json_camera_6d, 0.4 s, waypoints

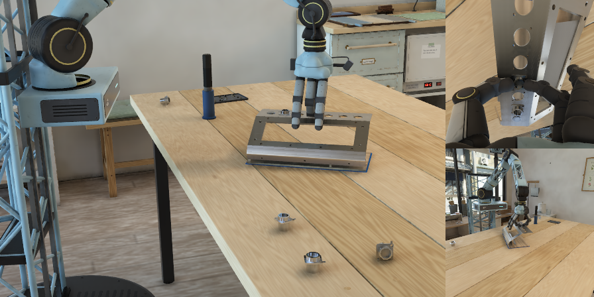R 249 -95 1803, 2 95 30, -29 30 -91, 16, tips 0 -23 158, 30 100 174, 0 16 160, -30 100 174. Camera 579, -3 -95 -31
{"arm": {"position": [0.249, -0.095, 1.803], "rotation": [0.957, 0.066, -0.283, -0.289, 0.297, -0.910], "gripper": 0.016, "thumb": [0.000, -0.023, 0.158], "index": [0.030, 0.100, 0.174], "middle": [0.000, 0.016, 0.160], "ring": [-0.030, 0.100, 0.174]}}

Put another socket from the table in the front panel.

{"arm": {"position": [0.249, -0.095, 1.803], "rotation": [0.957, 0.066, -0.282, -0.289, 0.298, -0.910], "gripper": 0.035, "thumb": [0.000, -0.034, 0.159], "index": [0.030, 0.110, 0.167], "middle": [0.000, 0.029, 0.160], "ring": [-0.030, 0.111, 0.167]}}
